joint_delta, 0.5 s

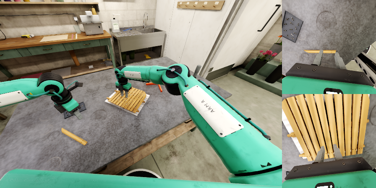R joints 94 -16 -120 43 -60 74 77, 664 164 74, -6 2 -100, -41 -91 0, 30. L joints 124 78 -124 132 -85 85 22, 406 362 172, 0 0 -100, -50 -87 0, 41. Torso joints 566. Base. Camera 137 7 601, 72 4 -69, 5 -100 0

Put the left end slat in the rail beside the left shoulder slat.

R501502500502500499500500 L500498500500500500502500 B511479547
